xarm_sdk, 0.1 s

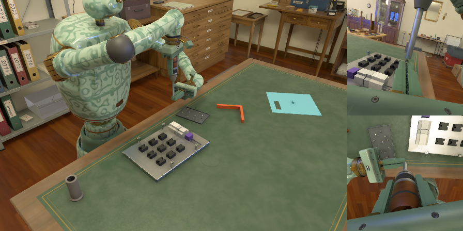R 439 54 278, 0 0 -100, 0 -100 0, 38. L 440 63 132, -9 -99 6, -100 9 0, 2. Base. Camera 930 -903 775, -38 73 -57, 89 45 -1
right.set_servo_cartesian([438.7, 53.5, 278.2, 179.9, -0.2, -0.1])
right.set_gripper_position(291)
left.set_servo_cartesian([440.3, 63.4, 131.9, -3.4, -86.7, 88.2])
left.set_gripper_position(13)
base.move(0.0, 0.0, 0.0)

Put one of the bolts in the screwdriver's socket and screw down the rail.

right.set_servo_cartesian([438.5, 53.5, 279.3, 179.9, -0.2, -0.1])
right.set_gripper_position(214)
left.set_servo_cartesian([439.0, 62.5, 136.2, -3.5, -85.9, 88.7])
left.set_gripper_position(1)
